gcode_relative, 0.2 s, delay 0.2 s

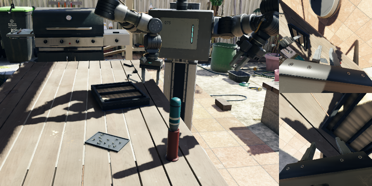R 352 -101 119, 0 -2 -100, -6 -100 2, 66. L 480 294 268, -8 -52 -85, 69 59 -42, 26. Base. Camera 1665 197 543, -91 -25 -34, -27 96 2

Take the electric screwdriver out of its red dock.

T1 G91 G1 X-1.2 Y-5.8 Z0.3 A0.0 B-0.1 C-1.2 S65.8
T2 G91 G1 X4.7 Y-9.4 Z0.1 A0.1 B-0.1 C-0.7 S25.5
M100 (base) -13.1 -0.5 5.1
